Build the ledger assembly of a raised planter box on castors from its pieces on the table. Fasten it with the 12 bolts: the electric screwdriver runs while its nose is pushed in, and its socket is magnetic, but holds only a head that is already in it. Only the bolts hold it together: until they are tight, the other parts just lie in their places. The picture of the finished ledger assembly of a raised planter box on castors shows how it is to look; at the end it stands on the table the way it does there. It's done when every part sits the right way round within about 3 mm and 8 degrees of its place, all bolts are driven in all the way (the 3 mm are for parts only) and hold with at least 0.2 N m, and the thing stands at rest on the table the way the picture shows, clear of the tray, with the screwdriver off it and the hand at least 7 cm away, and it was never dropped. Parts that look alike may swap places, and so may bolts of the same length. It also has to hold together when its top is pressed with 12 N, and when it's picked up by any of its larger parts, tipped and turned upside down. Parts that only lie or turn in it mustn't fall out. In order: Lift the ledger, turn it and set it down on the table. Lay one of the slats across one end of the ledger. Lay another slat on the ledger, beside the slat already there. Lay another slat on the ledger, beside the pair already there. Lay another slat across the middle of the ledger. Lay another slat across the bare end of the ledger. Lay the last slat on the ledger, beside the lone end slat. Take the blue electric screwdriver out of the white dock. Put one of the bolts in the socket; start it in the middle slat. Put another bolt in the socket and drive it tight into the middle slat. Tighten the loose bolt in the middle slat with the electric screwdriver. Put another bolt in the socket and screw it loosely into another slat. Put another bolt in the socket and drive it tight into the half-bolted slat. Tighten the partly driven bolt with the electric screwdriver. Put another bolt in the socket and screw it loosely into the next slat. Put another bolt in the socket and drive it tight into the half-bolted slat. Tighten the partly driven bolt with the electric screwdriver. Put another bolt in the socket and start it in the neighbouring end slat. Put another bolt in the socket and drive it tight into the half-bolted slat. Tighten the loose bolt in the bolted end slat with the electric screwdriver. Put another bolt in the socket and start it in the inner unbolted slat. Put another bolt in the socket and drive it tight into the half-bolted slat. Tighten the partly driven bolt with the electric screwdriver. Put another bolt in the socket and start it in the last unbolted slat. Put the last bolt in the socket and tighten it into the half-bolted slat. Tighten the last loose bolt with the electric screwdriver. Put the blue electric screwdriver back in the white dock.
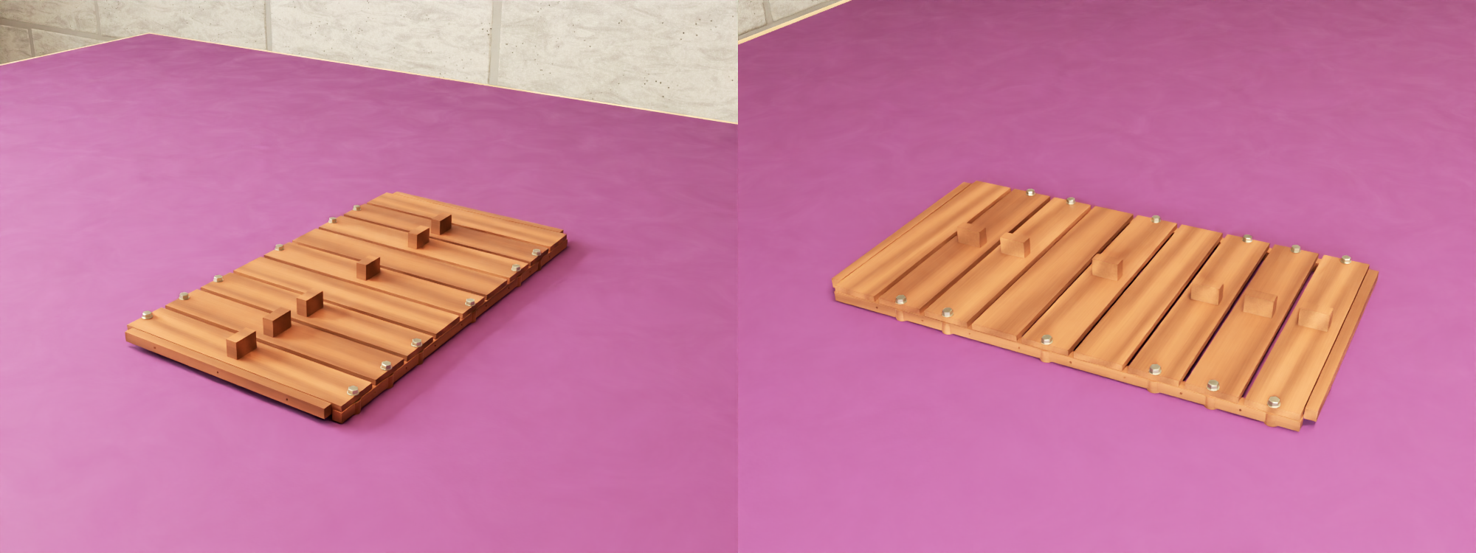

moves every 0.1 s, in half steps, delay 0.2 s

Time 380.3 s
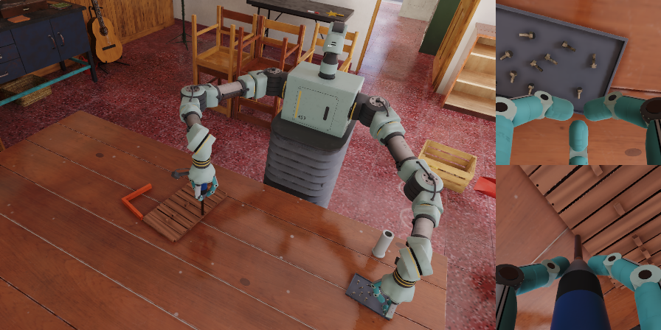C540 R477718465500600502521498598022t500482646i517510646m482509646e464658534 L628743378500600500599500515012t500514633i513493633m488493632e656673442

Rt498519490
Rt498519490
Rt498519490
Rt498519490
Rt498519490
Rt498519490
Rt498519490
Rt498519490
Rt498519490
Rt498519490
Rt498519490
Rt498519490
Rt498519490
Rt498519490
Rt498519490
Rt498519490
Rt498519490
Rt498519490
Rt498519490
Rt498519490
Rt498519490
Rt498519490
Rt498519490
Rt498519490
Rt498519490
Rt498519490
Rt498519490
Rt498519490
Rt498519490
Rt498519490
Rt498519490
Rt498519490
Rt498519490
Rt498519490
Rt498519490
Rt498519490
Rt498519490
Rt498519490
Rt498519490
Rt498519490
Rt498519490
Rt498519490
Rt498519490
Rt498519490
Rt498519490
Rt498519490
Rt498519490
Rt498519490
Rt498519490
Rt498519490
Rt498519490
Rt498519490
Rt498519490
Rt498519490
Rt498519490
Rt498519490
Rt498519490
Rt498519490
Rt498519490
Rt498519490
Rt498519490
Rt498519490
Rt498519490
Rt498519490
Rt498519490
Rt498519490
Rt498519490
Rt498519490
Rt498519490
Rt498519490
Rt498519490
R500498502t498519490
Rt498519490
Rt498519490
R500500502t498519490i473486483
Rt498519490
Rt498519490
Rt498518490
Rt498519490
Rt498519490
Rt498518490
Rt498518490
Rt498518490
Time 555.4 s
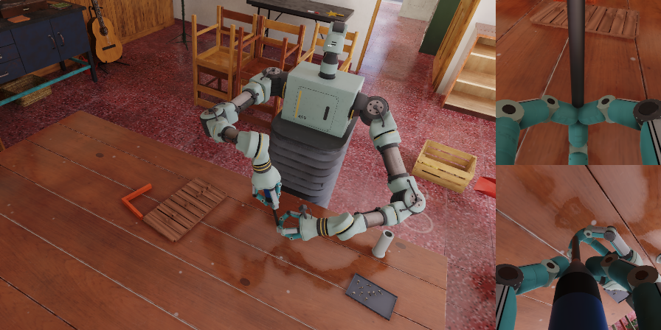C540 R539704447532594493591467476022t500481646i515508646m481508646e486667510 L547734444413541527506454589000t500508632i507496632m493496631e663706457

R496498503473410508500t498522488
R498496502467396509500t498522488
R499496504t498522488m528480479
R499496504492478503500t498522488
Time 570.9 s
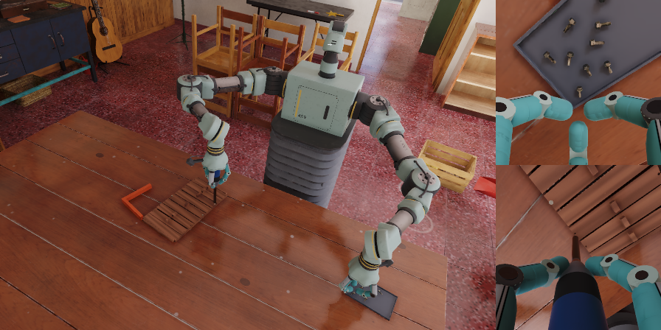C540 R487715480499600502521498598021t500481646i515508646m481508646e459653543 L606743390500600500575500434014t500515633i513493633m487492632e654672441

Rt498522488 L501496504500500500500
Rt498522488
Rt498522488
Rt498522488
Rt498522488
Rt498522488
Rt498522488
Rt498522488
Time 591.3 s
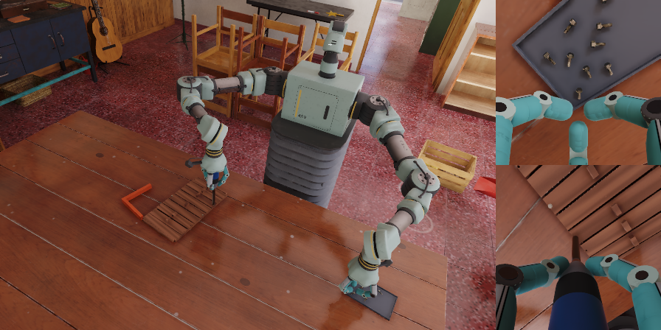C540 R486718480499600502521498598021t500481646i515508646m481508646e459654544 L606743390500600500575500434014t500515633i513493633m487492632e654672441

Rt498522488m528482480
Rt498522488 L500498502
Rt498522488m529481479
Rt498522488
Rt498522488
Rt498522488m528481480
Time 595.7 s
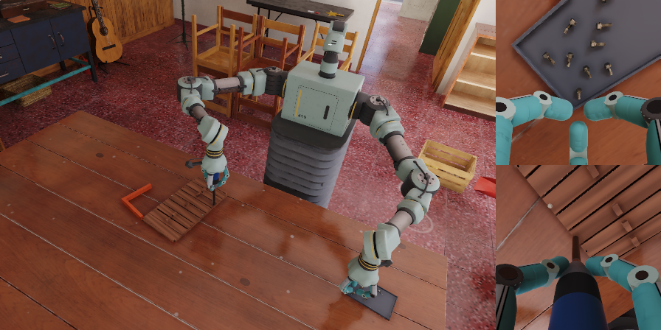C540 R486718480499600502521498598021t500481646i515508646m481508646e459654543 L606743390500600500575500434014t500515633i513493633m487492632e654672441

Rt498522488
Rt498522488
Rt498522488
Rt498522488
Rt498522488m528482479
Rt498522488i480487487
Rt498522488
Rt498522488
Rt498522488m529481479
Rt498522488i480488487
Rt498522488
Rt498522488m528482480
Rt498522488
Rt498522488m528481479
Rt498522488
Rt498522488
Rt498522488
Rt498522488
Rt498522488
Rt498522488
Rt498522488
Rt498522488
Rt498522488
Rt498522488
Rt498522488
Rt498522488
Rt498522488
Rt498522488
Rt498522488
Rt498522488
Rt498522488
Rt498522488
Rt498522488
R500496502t498522488
R500496502500480500500t498522488
R502496502500448502500t498522488
R502496502500416502500t498522488
R503496504500400500500t498522488m528482480
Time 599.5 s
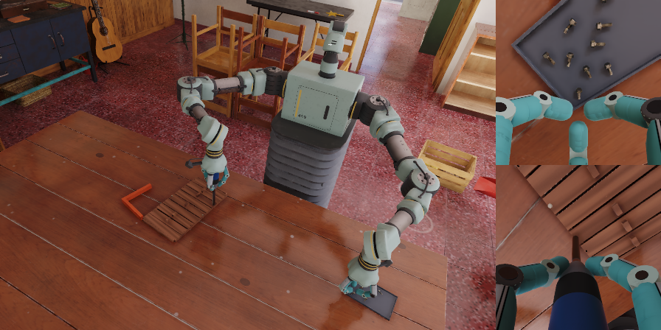C540 R486718480499600503520498598021t500481646i515508646m481508646e459654544 L606743390500600500575500434014t500515633i513493633m487492632e654672441

R501496504500396500500t498521488m528482479
R501496504500396500500t498521488m529481478
R500496502t498521488
R500496500500498500500t498522488
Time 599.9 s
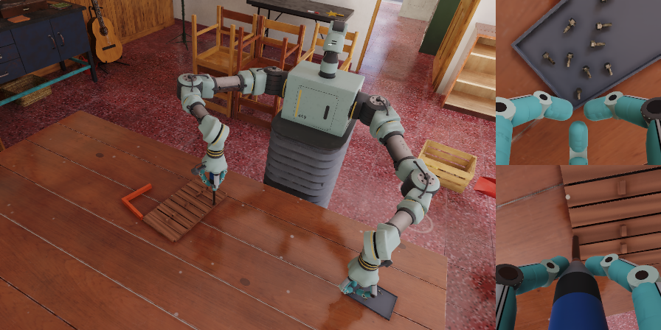C540 R486718480498600501467498594021t500481646i515508646m481508646e459651543 L606743390500600500575500434014t500515633i513493633m487492632e654672441

R500496500500562500500t498522488m528481479
R500496502500596500500t498522488m528482480
R502496502500568500500t498522488m527482480
R502496502500502500500t498522488
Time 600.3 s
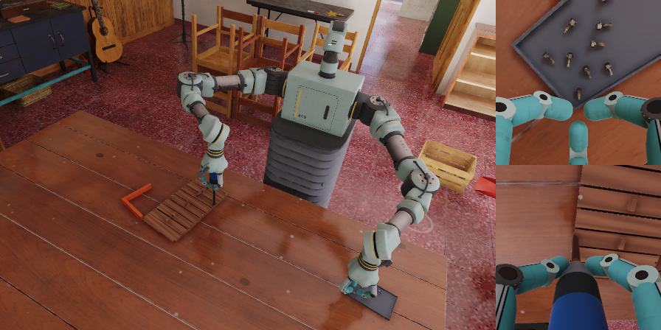C540 R486718480497600501453498588021t500481646i515508646m481508646e459650543 L606743390500600500575500434014t500515633i513493633m487492632e654672441

R502496502500458500500t498522488m528481479
R503496504500456500500t498522488
R501496504500498500500t498522488
R501496504500546500500t498522488
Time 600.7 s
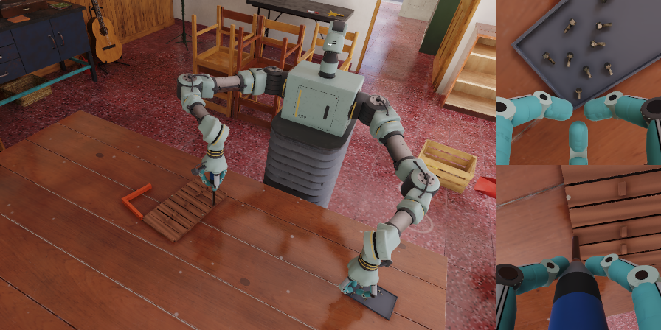C540 R486718480498600502468498595021t500481646i515508646m481508646e459651543 L606743390500600500575500434014t500515633i513493633m487492632e654672441

R499498504500582498500t498522488
R499498504500600498500t498522488
R498498502500586500500t498522488
R500498502500554500500t498522488
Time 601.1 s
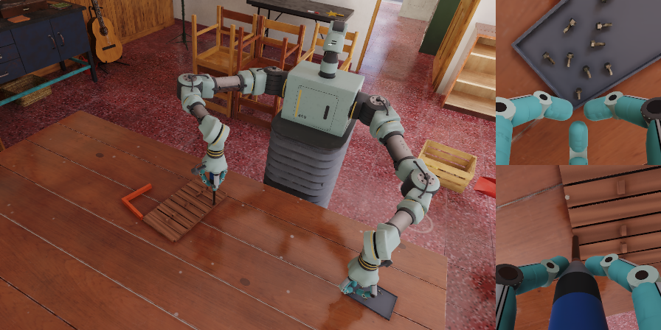C540 R486718480498600502482498598021t500481646i515508646m481508646e459652543 L606743390500600500575500434014t500515633i513493633m487492632e654672441

Rt498522488m528482480
Rt498522488
Rt498522488
Rt498522488
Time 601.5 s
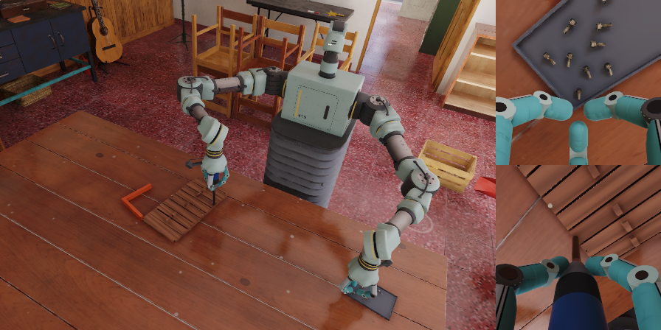C540 R486718480499600503521498598021t500481646i515508646m481508646e459654543 L606743390500600500575500434014t500515633i513493633m487492632e654672441

Rt498522487
Rt498522487
Rt498522487m528481479
Rt498522488
Rt498522488m528482480
Rt498521488
Rt498522488
Rt498522488m528481479
Rt498522488
Rt498522488m528481480
Rt498522488
Rt498522488
Rt498522488
Rt498522488
Rt498522488
Rt498522488
Rt498522488
Rt498522488
Rt498522488
Rt498522488
Rt498522488
Rt498522488
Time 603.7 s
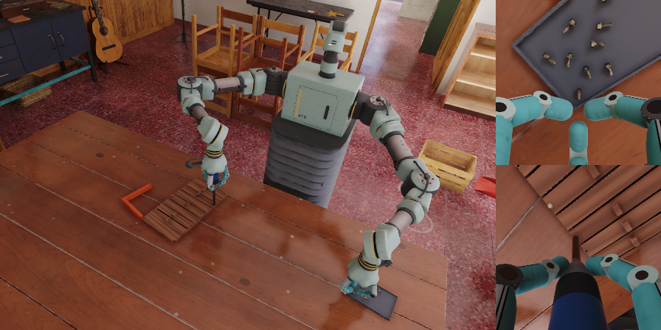C540 R486718480499600503521498598021t500481646i515508646m481508646e459654543 L606743390500600500575500434014t500515633i513493633m487492632e654672441

Rt498522488
Rt498522488
Rt498522488
Rt498522488
Rt498522488
Rt498522488
Rt498522488
Rt498522488
Rt498522488
Rt498522488
Rt498522488
Rt498522488
Rt498522488
Rt498522488
Rt498522488
Rt498522488
Rt498522488m528481479
Rt498522488
Rt498522488
Rt498522488m528481480
Rt498522488
Rt498522488
Rt498522488m528481479
Rt498522488
Rt498522488
Rt498522488m528481480
Rt498522488
Rt498522488
Rt498522488m528481479
Rt498522488
Rt498522488
Rt498521488
Rt498521488m528481480
Rt498522488
Rt498522488m528481479
Rt498522488
Rt498522488
Rt498522488
Rt498521488m528481480
Rt498521488
Rt498522488m528481479
Rt498522488
Rt498522488
Rt498522488
Rt498522488
Rt498521488
Rt498521488
R501502504t498522488
R501504504t498522488
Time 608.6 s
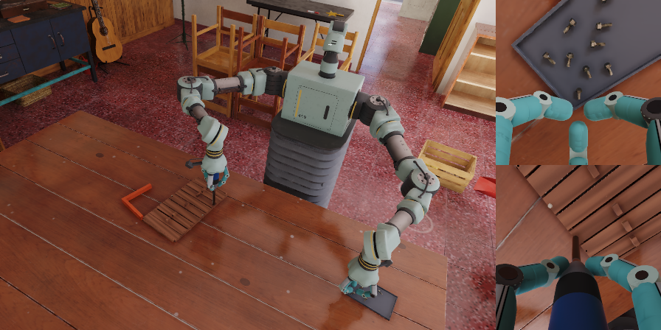C540 R486718480499600503521498598021t500481645i515508646m481508646e459654543 L606743390500600500575500434014t500515633i513493633m487492632e654672441

R501508504t498522488
R500508502t498521488
Rt498521488
R500506502t498522488
Rt498522488
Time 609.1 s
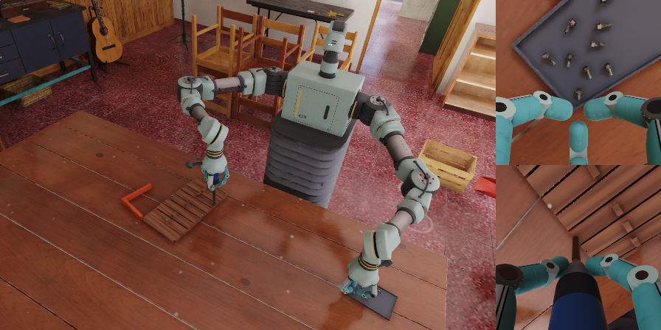C540 R486719480499600502521498598021t500481645i515508646m481508646e459654544 L606743390500600500575500434014t500515633i513493633m487492632e654672441

Rt498522488
Rt498522488
Rt498522488
Rt498522488
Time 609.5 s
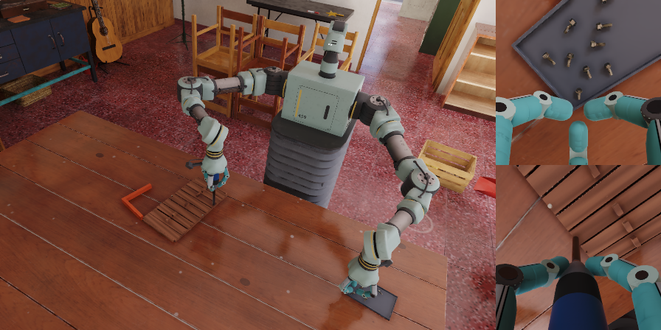C540 R486719480499600502521498598021t500481645i515508646m481508646e459655543 L606743390500600500575500434014t500515633i513493633m487492632e653672441

Rt498522488
Rt498522488
Rt498522488
Rt498522488
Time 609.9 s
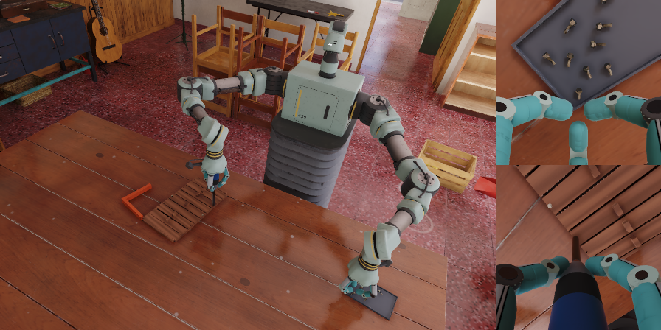C540 R486719480499600503521498598021t500481645i515508646m481508646e459655543 L606743390500600500575500434014t500515633i513493633m487492632e653672441

Rt498522488
Rt498522488
Rt498522488
R501500504t498522488
